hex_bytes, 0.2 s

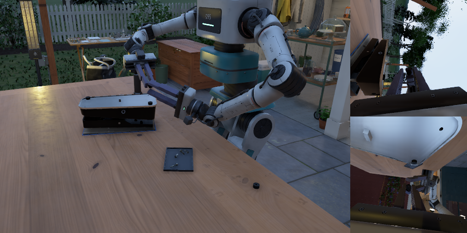R -100 316 1099, 33 42 -84, 93 0 37, 17. L -89 328 1077, -87 -31 38, 15 -91 -39, 34. Base. Camera 1282, 0 38 92, 100 0 0

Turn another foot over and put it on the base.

800800800800800800FFC7F28007957FC7FC812BB9800800800
